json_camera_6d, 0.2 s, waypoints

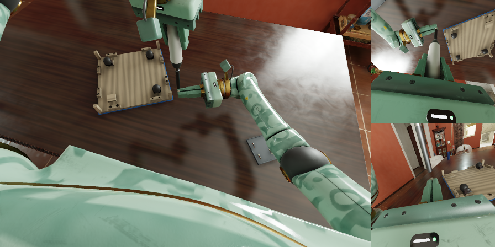R -14 -98 520, -99 12 -6, -14 -89 43, 3. L -21 -183 353, 11 16 98, -93 -33 16, 30. Base. Camera 1321, 0 -44 -90
{"right": {"position": [-0.014, -0.098, 0.520], "rotation": [-0.003, -0.437, -0.899, -0.136, -0.891, 0.433], "gripper": 0.003}, "left": {"position": [-0.021, -0.183, 0.353], "rotation": [-0.353, 0.929, -0.112, -0.928, -0.333, 0.164], "gripper": 0.030}, "base": [0.000, 0.000, 0.000]}

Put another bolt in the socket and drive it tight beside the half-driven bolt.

{"right": {"position": [-0.014, -0.098, 0.520], "rotation": [-0.002, -0.437, -0.899, -0.136, -0.891, 0.433], "gripper": 0.005}, "left": {"position": [-0.022, -0.176, 0.367], "rotation": [-0.362, 0.926, -0.109, -0.925, -0.341, 0.169], "gripper": 0.000}, "base": [0.000, -0.001, 0.000]}
